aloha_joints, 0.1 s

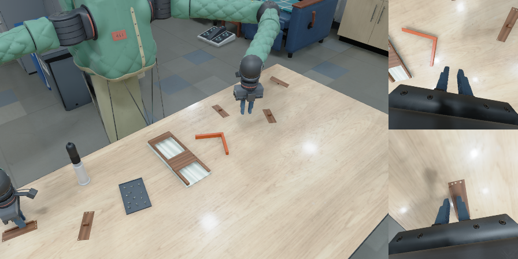R joints 95 90 -118 101 -95 68 -65, 574 -720 787, 0 0 -100, 98 -22 0, 18. L joints 85 47 -90 106 -94 87 -150, 758 193 933, 0 -1 -100, 50 87 -1, 21. Torso joints 654. Base. Camera 1422 -591 1693, -61 46 -65, 62 78 -2
[1.490, 0.815, -1.574, 1.858, -1.644, 1.514, -2.618, 0.19, 1.664, 1.564, -2.053, 1.769, -1.652, 1.185, -1.131, 0.16, 0.654, 0.000, 0.000, 0.000]

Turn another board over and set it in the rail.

[1.490, 0.815, -1.574, 1.858, -1.644, 1.515, -2.618, 0.19, 1.653, 1.560, -2.056, 1.767, -1.657, 1.167, -1.123, 0.16, 0.654, 0.000, 0.000, 0.000]
